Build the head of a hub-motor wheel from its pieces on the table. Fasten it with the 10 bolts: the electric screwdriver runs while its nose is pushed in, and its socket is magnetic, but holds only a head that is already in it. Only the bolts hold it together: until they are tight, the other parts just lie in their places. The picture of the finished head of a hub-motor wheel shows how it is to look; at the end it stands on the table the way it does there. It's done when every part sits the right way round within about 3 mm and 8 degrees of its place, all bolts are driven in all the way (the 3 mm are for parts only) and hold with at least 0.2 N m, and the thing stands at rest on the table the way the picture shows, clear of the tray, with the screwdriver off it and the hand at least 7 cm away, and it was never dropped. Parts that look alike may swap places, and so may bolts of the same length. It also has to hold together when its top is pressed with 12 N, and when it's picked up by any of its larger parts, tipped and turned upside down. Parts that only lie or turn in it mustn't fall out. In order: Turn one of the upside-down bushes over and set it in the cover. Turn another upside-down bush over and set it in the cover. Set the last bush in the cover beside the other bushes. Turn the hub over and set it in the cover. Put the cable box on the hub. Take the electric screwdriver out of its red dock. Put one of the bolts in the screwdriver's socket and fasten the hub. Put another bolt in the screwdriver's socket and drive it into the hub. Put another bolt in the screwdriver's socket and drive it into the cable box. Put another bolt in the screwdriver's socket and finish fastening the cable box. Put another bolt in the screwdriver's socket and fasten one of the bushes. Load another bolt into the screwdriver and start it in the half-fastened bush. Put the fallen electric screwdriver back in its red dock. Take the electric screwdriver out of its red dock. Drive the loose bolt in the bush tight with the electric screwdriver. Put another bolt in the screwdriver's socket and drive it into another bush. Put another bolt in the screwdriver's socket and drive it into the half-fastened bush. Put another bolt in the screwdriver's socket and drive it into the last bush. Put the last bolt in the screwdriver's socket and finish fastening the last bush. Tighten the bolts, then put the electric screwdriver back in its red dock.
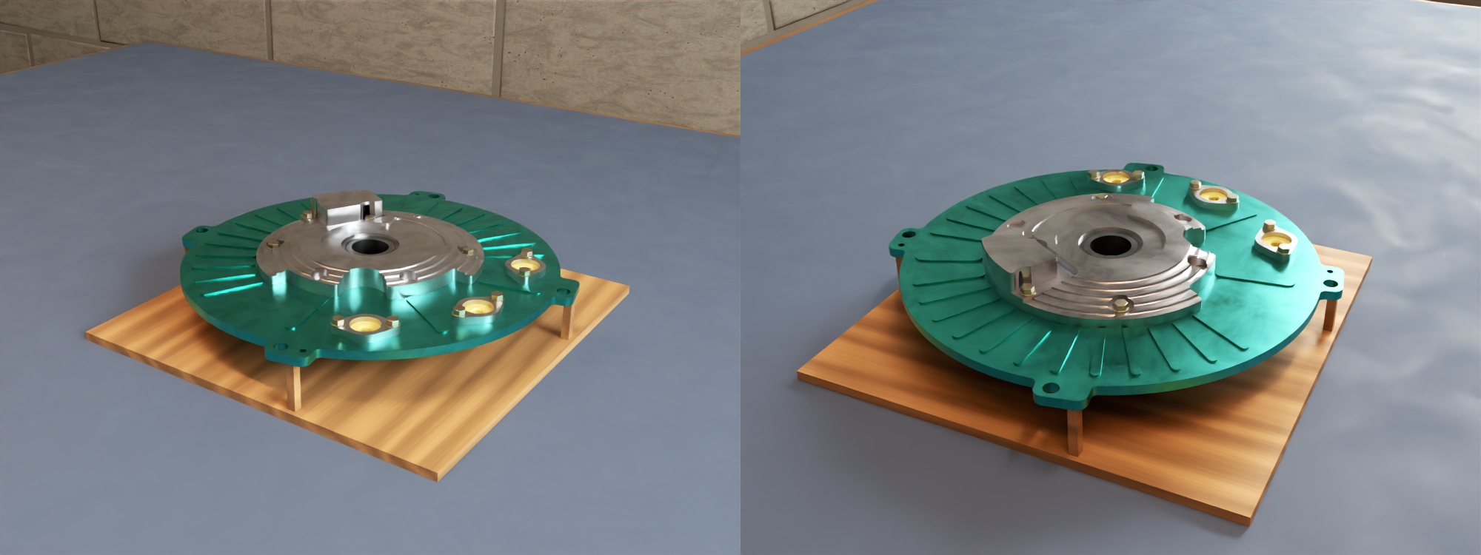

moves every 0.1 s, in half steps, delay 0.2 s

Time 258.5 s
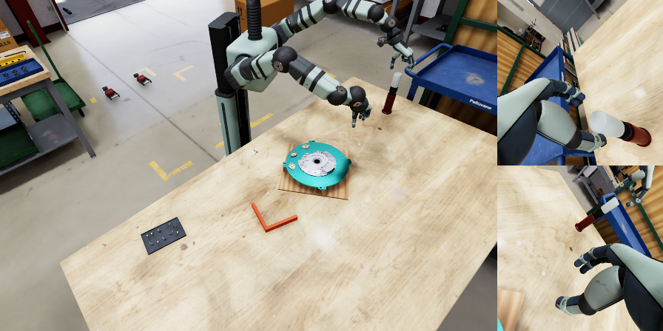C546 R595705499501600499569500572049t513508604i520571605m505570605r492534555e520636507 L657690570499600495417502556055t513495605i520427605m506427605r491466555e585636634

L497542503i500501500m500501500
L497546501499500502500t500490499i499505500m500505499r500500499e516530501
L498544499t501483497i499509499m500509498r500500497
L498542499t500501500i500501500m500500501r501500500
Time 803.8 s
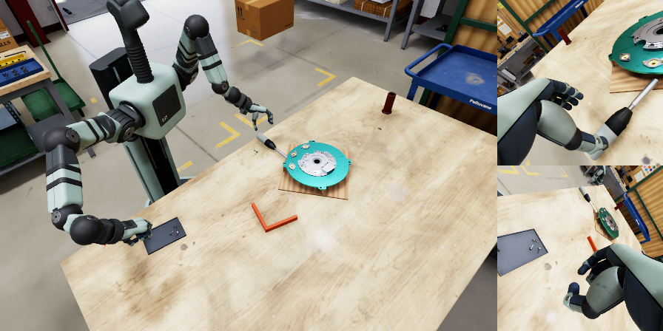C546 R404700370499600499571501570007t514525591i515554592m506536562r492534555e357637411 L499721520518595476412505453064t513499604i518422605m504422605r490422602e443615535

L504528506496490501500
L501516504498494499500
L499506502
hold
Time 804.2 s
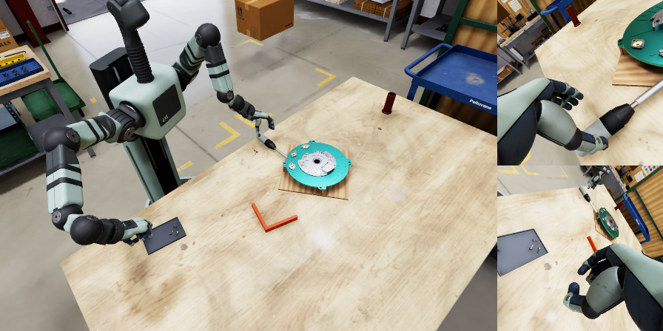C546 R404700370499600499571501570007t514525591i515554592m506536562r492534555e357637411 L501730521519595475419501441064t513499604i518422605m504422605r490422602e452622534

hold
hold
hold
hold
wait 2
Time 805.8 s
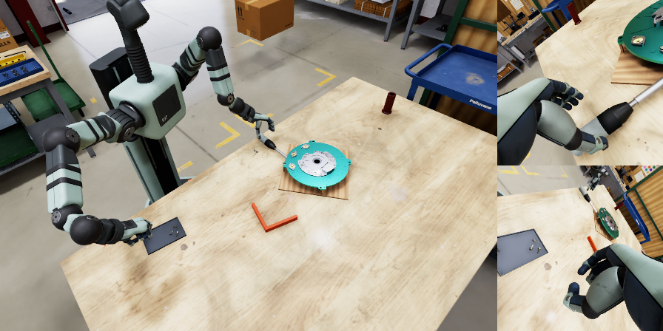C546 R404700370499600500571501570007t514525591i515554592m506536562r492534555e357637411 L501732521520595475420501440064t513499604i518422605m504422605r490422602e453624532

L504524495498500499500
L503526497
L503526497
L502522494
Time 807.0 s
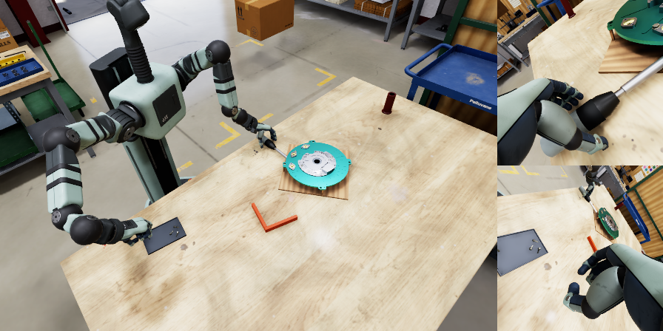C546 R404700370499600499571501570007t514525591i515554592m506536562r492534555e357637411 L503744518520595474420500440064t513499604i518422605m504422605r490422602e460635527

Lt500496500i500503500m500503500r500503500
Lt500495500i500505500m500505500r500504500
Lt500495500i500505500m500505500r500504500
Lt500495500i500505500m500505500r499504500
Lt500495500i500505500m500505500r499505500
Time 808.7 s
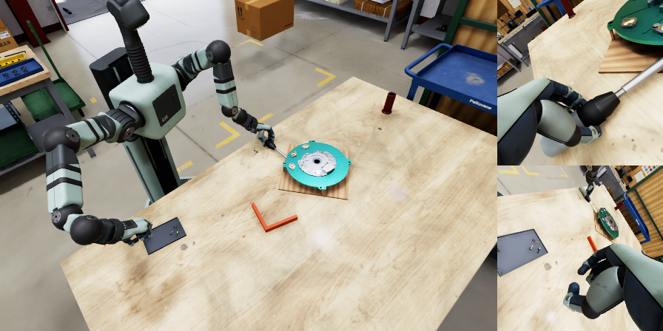C546 R404700370499600500571501570007t514525591i515554592m506536562r492534555e357637411 L503744518520595474420500440030t513484604i518441605m504441605r489442603e460635527

Lt503470490i499517495m500510497r501506498
Li500518495r501505499
Lt502471490r500504499
hold
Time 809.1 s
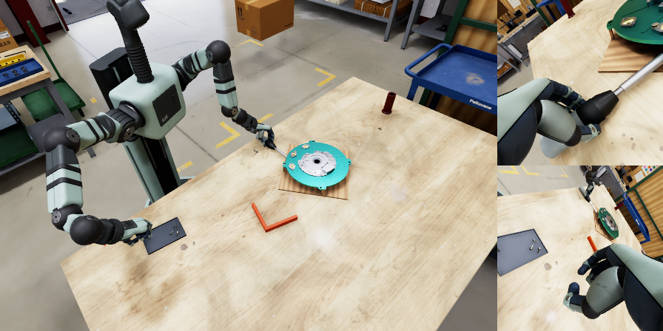C546 R404700369499600500571501570007t514525591i515554592m506536562r492534555e357637411 L503744518520595474420500440028t514482604i517441605m503442605r490443602e460635527

Lr500504499
Lt501470489
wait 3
L496500505
L493498508
L489496515
L484492522
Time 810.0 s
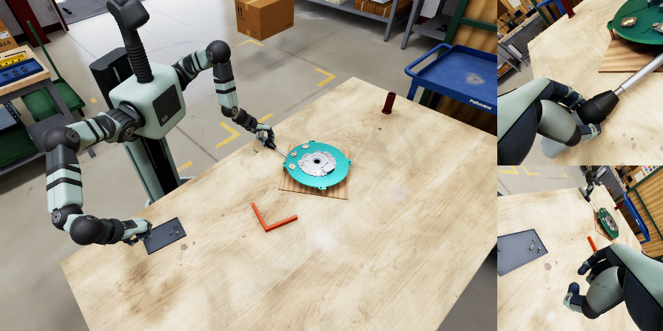C546 R404700369499600500571501570007t514525591i515554592m506536562r492534555e357637411 L503744518520594474420500440028t514482604i518441605m503442605r489443602e460635527

L482486524t500471490
L485476520
L489462515
L495450509
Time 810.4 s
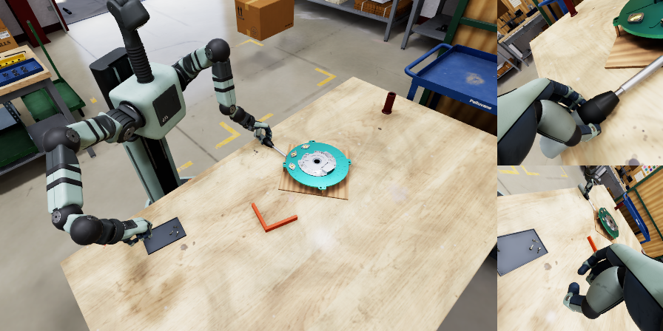C546 R404700370499600500571501570007t514525591i515554592m506536562r492534555e357637411 L500742522520595474420500440028t514482605i518441605m503442605r489443602e459632529

L498442506
L499436502
L500432500
L497432501
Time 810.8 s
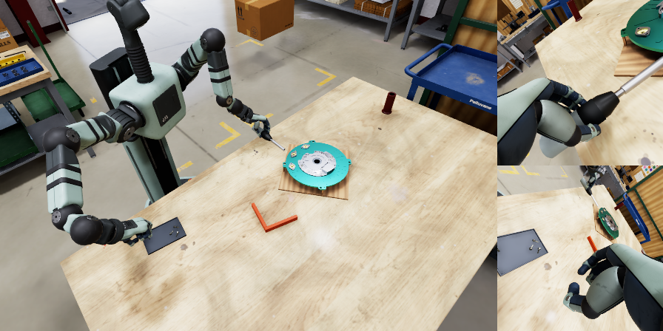C546 R404700369499600500571501570007t514525591i515554592m506536562r492534555e357637411 L499733523520595474420500440028t513482605i518441605m503442605r489443602e455624533

L499434504
L500434506
L500436506
L499440504
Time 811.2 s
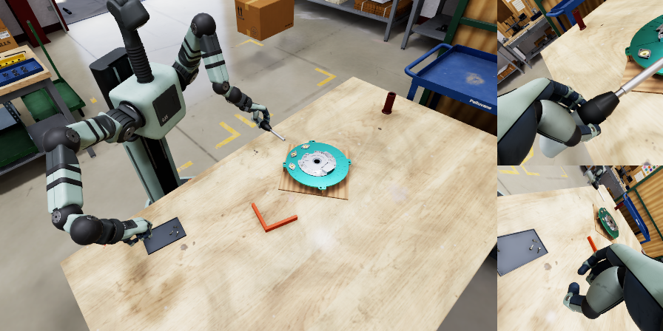C546 R404700369499600500571501570007t514525591i515554592m506536562r492534555e357637411 L499719523520595474420501440028t513482605i518441605m503442605r489443602e447614542

L499446504
L499456504
L499468502
L499480502
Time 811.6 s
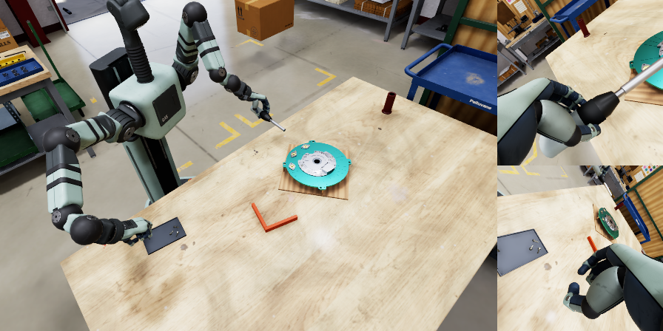C546 R404700370499600500571501570007t514525591i515554592m506536562r492534555e357637411 L499706524520595474420501440028t513482605i518441605m503442605r489443602e439607550

L501490503t500470489
hold
hold
Lm501509497
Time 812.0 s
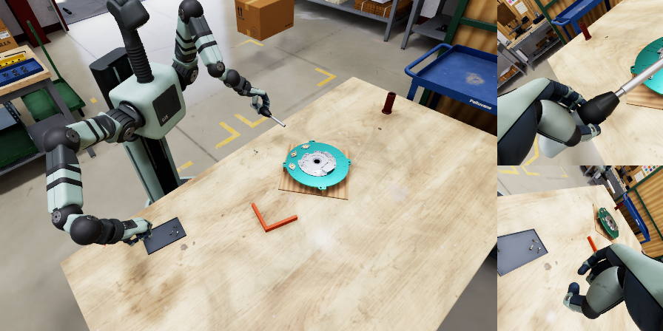C546 R404700369499600500571501570007t514525591i515554592m506536562r492534555e357637411 L499701524520595474420501440028t513482604i518441605m503442605r489443602e437606553

hold
hold
hold
hold
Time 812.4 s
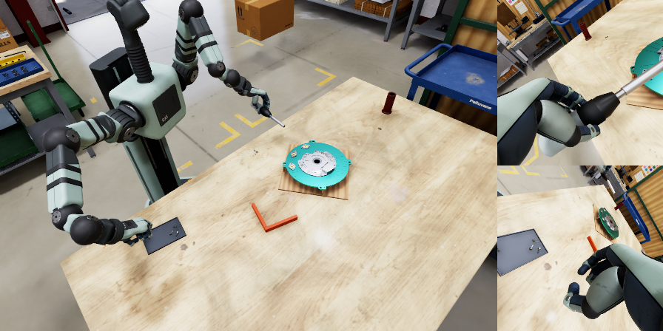C546 R404700370499600500571501570007t514525591i515554592m506536562r492534555e357637411 L499702524520595474420501440028t512482604i518442605m504442605r489443602e437606553

hold
Lt502470489
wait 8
Lt503470489
hold
hold
hold
hold
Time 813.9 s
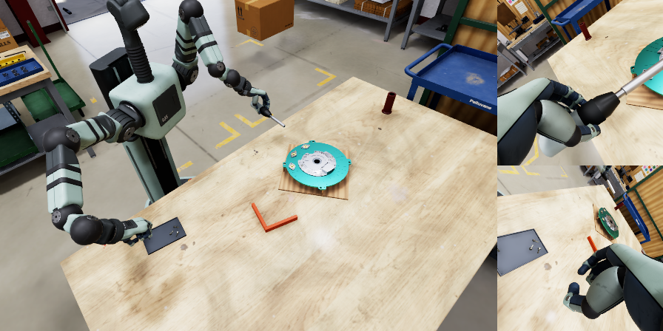C546 R404700370499600500571501570007t514525591i515554592m506536562r492534555e357637411 L499702524520595474420501440028t513482604i518442605m504442605r489443602e437606553

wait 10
Lr501505498 B502504500
B506512500
B510520500
Lm500508497r500504499 B514527501
Lr500503499 B517533501
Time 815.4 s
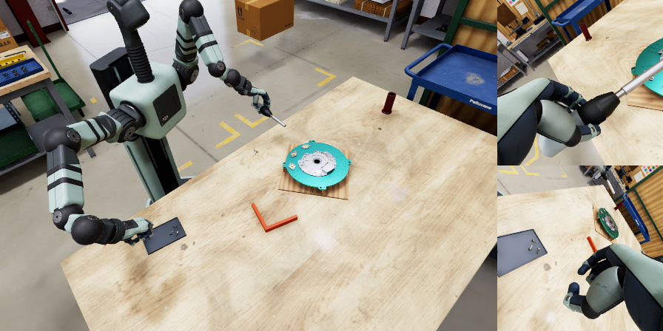C546 R405701370500600500571500570007t514525591i515554592m506536562r492534555e359637413 L500701525520595475420501440028t513482604i518442605m504442605r490443602e439606554

B520539500
B523545500
B526550501
B528554501
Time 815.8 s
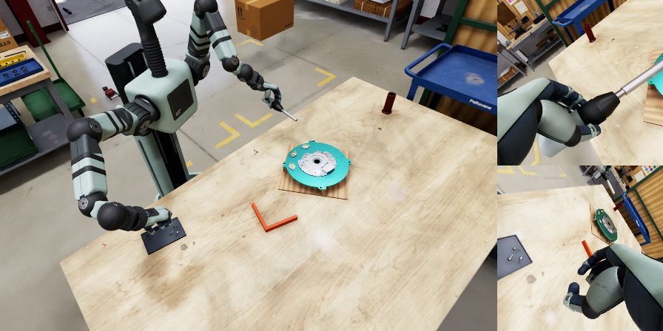C546 R421700382499600500571501570007t514525591i515554592m506536562r492534555e377637425 L517702536520595474420501440028t513482604i518442605m504442605r490443602e457606567

B529558501
B530560501
B532561501
B532562501
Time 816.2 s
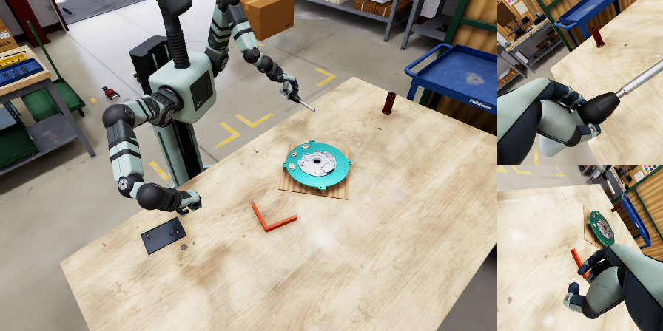C546 R441700396499600500571501571007t514525591i515554592m506536562r492534555e394637437 L536702550520595474420501440028t513482604i518441605m504442605r490443602e473606579

B531561501
B530559501
B529557501
Li499518494 B528554501
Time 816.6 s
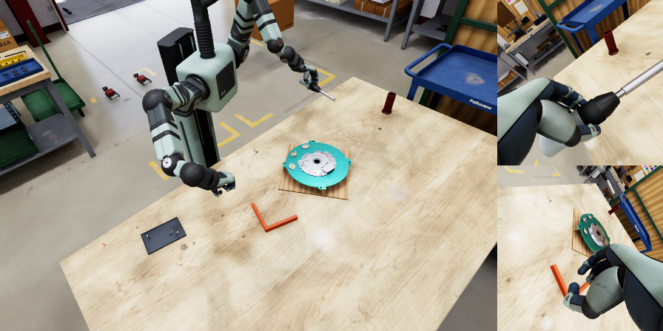C546 R470700416499600499571501571007t514525591i515554592m506536562r492534555e425637459 L564702571520595474420500439028t513482604i518441605m504442605r490443602e504606601

B525549501
B522544500
B520539500
B517533500
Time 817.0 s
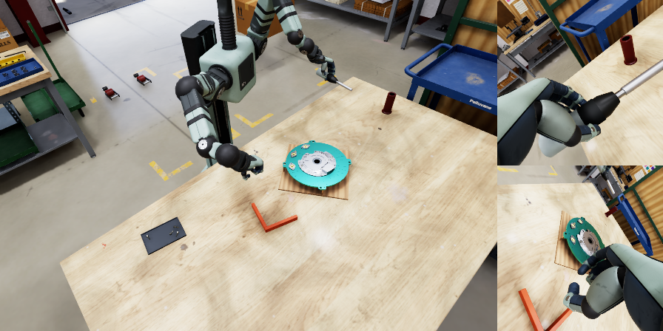C546 R489700429499600499570501571007t514525591i515554592m506536562r492534555e441637470 L583702585520595474421500439028t513482604i518441605m504442605r490443602e520606613

B513525501
B509518501
B505511500
B502504498
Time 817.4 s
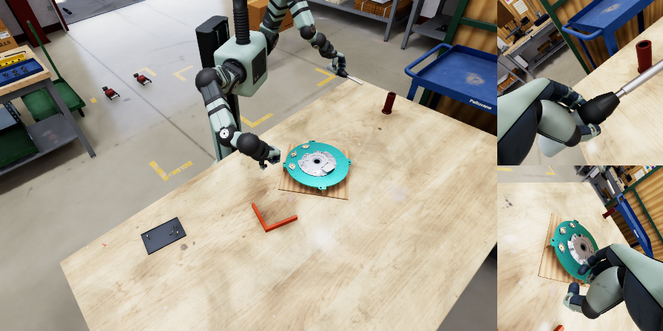C546 R503700439499600499570501571007t514525591i515554592m506536562r492534555e455637480 L597702595520595474421500439028t513482604i518441605m504442605r490443602e533606622

B500500488
B500499472
B500500457
B500500445
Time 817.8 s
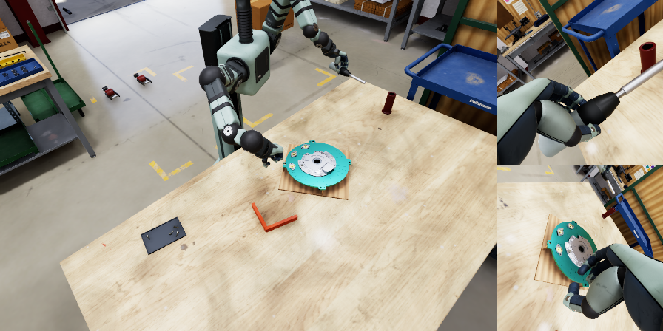C546 R501700440499600499572501569007t514525591i515554592m506536562r492534555e452637482 L598702593519595474419500441028t513482604i518441605m504442605r490443602e536606622

B500500437
B500500434
B500500436
B500500442
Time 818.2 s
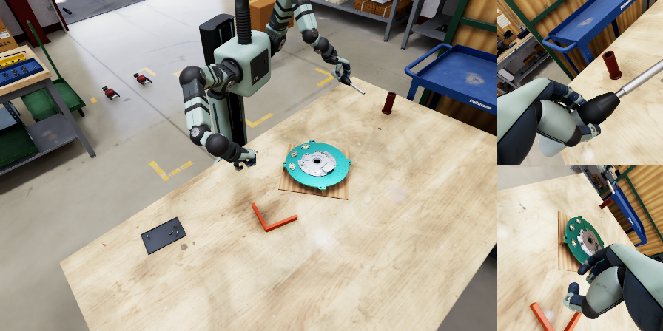C546 R473700437499600500583501556007t514525591i515554592m506536562r492534555e431637488 L595702571515595471410500456028t513482604i518441605m504442605r490443602e539606609

B500500453
B500500468
B500500485
hold
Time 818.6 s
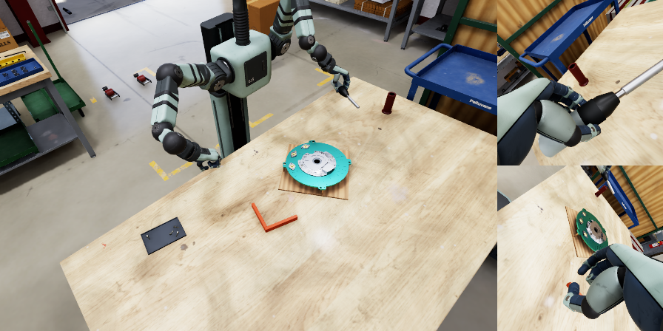C546 R446700439499600500591501542007t514525591i515554592m506536562r492534555e415637495 L589701552510595469404501471028t513482604i518441605m504442605r490443602e540606599

hold
hold
hold
Lr500503500
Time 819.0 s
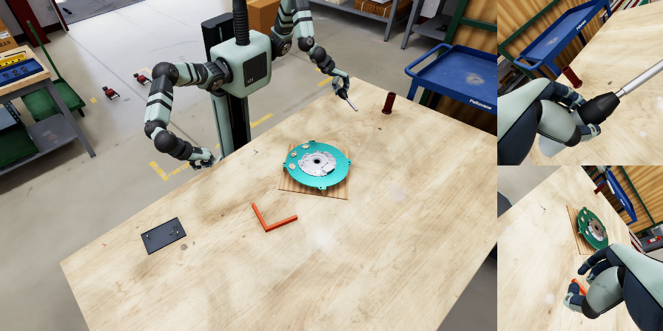C546 R444700440499600500592501540007t514525591i515554592m506536562r492534555e415637495 L588702550509595469404500473028t513482604i518441605m504442605r490443602e540606599

hold
hold
Lr501504499
hold
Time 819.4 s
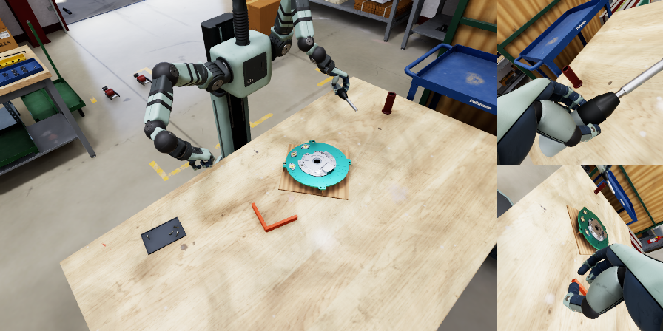C546 R444700440499600500592501540007t514525591i515554592m506536562r492534555e415637495 L588702550509595469404501473028t513482604i518441605m504442605r489443602e540606599

hold
Lr500504499
L501490503
L503482503503502499500
L509468505506504494500
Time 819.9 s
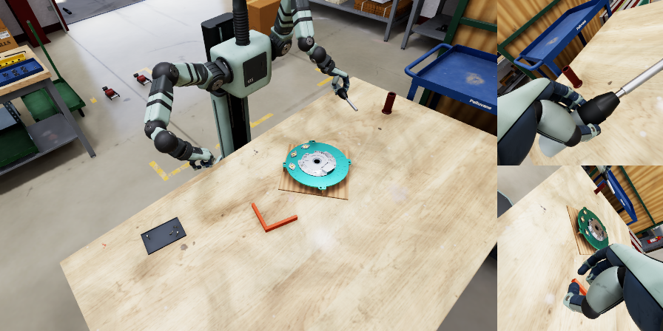C546 R444700440499600500592501540007t514525591i515554592m506536562r492534555e415637495 L588702550509595469404501473028t513482604i518441605m504442605r490443602e540606599

L515454507509508490500
L521438507512510489500
L525426506515512486500
L529424509520514483500e489494520
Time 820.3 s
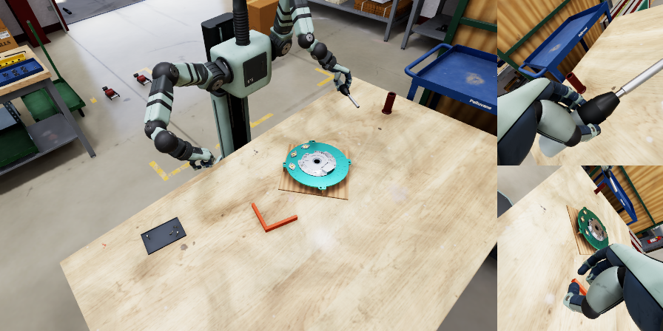C546 R444700440499600500592501540007t514525591i515554592m506536562r492534555e415637495 L590695551512596473403506476028t513482604i518441605m504442605r490443602e537604602

L533426509523516482500e516498522
L535434509525518483500e524500518
L535440509525518483500e518500510
L533444509526518483500e510500503
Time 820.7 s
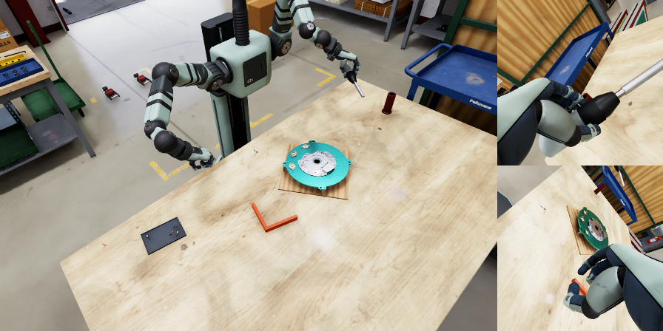C546 R444700440499600500592501540007t514525591i515554592m506536562r492534555e415637495 L598678552523597487403522490028t513482604i518441605m504442605r490443602e536603608

L535450507526518483500
L537456508526516483500
L537462508528516486500
L539470509528516486500
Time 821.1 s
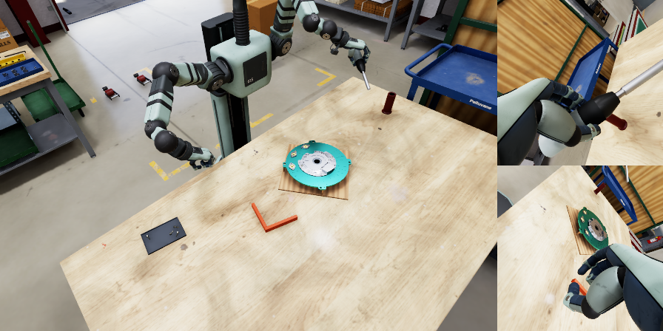C546 R444700440499600500592501540007t514525591i515554592m506536562r492534555e415637495 L605668554533595501406532506028t513482604i518441605m504442605r490443602e537602609

L539478509528516486500t501470489
L539484509529516488500
L539486511528516490500
L539490511528516490500
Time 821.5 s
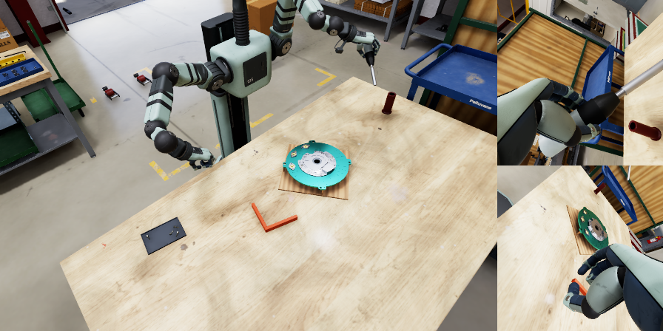C546 R444700440499600500592501540007t514525591i515554592m506536562r492534555e415637495 L614661556544588517411539525028t513482604i518441605m504442605r490443602e537603607

L539496511528514490500
L539502509531514489500
L542508507530514491500
L544512508532512492500
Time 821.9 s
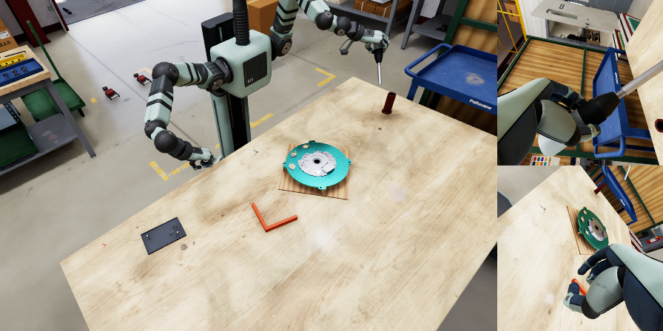C546 R444700440499600500592501540007t514525591i515554592m506536562r492534555e415637495 L624659558554578532419537546028t513482604i518441605m504442605r490443602e539604603

L543518510532512492500
L543524510532512493500
L542526514532510493500
L543532516533510494500
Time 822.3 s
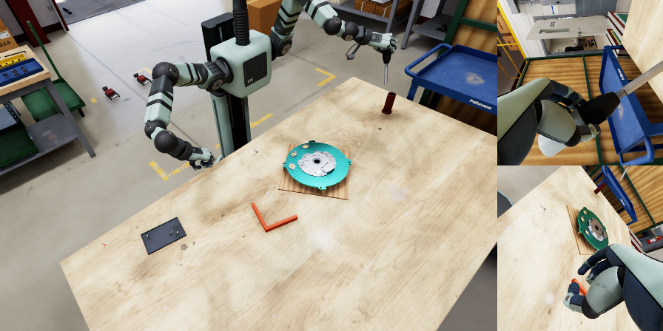C546 R444700440499600500592501540007t514525591i515554592m506536562r492534555e415637495 L633662559561566543426529560028t513482604i518441605m504442605r490443602e543607598

L549540518533508496500e541530471
L550548521531506495500
L551552525528506497500
L545548523524506497500
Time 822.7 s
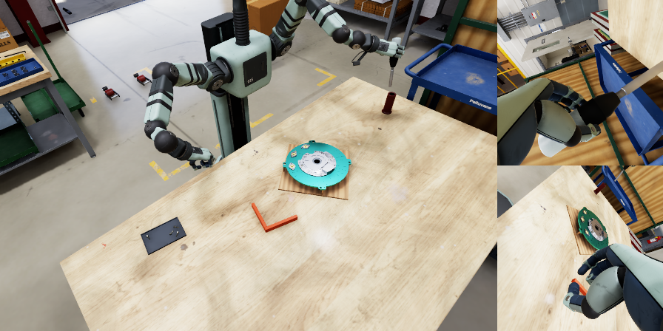C546 R444700440499600500592501540007t514525591i515554592m506536562r492534555e414637495 L645670563567550555431513572028t513482604i518441605m504442605r490443602e552614591

L537542521518504497500
L526532517513502498500m500508498
L517520512509502499500
L508510509
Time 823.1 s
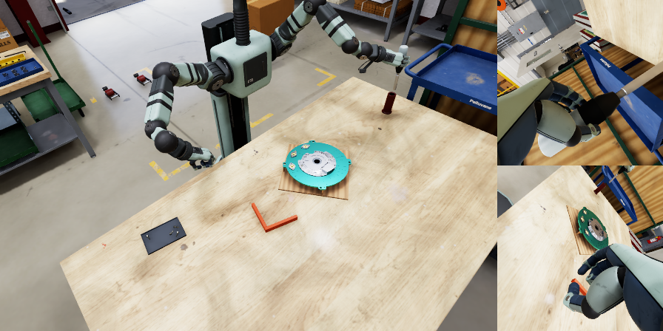C546 R444700440499600500592501540007t514525591i515554592m506536562r492534555e414637495 L654680567570539560434503575028t513482604i518441605m504442605r490443602e558619587

hold
hold
hold
hold
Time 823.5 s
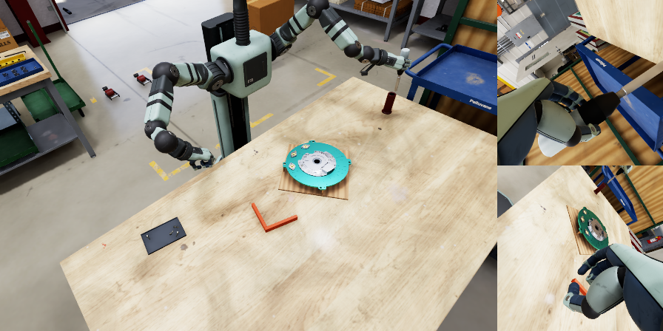C546 R444700440499600500592501540007t514525591i515554592m506536562r492534555e414637495 L656683568571536561435500576028t513482604i518441605m503442606r490443602e560621586

L501498503
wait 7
L499502504499500502500
L498508506498500506500
L499518508498500508500
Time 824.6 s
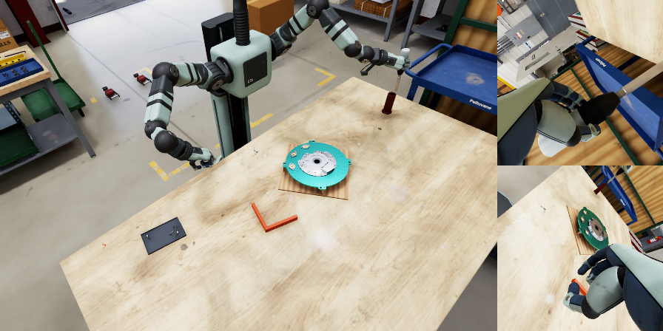C546 R444700440499600500592501540007t514525591i515554592m506536562r492534555e414637495 L657683568570536561435500576028t513482604i518441605m503442606r490443602e560621586

L499530508498500508500
L498544508
L498552506
L499554502
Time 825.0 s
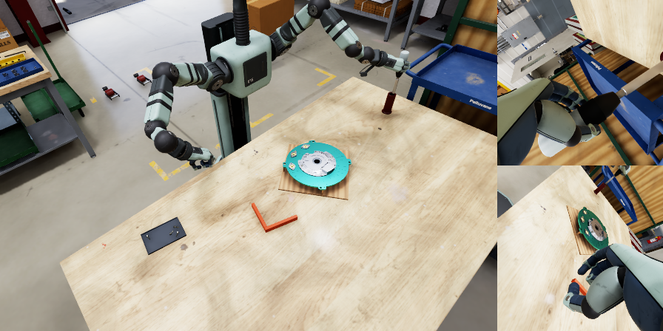C546 R444700440499600500592501540007t514525591i515554592m506536562r492534555e414637495 L656687569569540561435498576028t513482604i518441605m503442606r490443602e562622587

L500552500m501508497
L497548501
L497542503
L497530501
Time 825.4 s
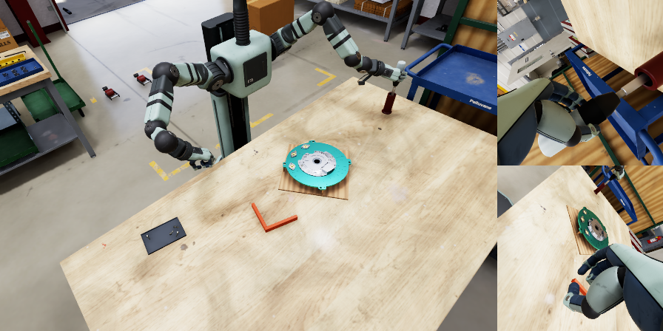C546 R444700440499600500592501540007t514525591i515554592m506536562r492534555e414637495 L656699569568541560435497576028t513482604i518441605m504442606r490443602e566628583

L499518502
hold
hold
hold
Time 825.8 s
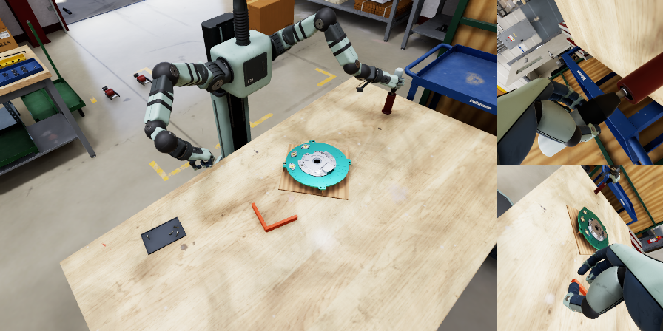C546 R444700440499600500592501540007t514525591i515554592m506536562r492534555e414637495 L656707569568541560435497576028t513482604i518441605m504442606r490443602e568633580

hold
L499498502
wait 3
L499500504
L499502504
L499504504
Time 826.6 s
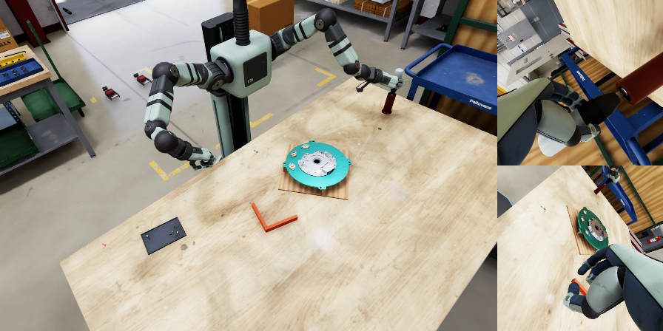C546 R444700440499600500592501540007t514525591i515554592m506536562r492534555e414637495 L656707569568541560435497576028t513482604i518441605m504442606r490443602e568633580

L501506503
L499508502
L499510504
L499510504
